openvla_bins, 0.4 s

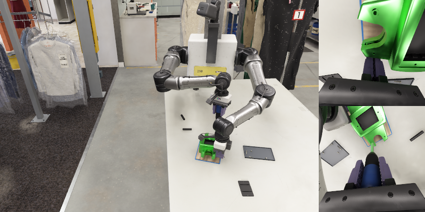R 313 30 1258, 0 89 46, -81 -27 52, 31. L 307 247 1215, 4 86 50, 45 -46 77, 2. Base. Camera 878, -3 -86 -50

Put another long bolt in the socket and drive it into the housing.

128 128 128 128 128 128 0 126 128 129 128 128 128 7 128 128 128
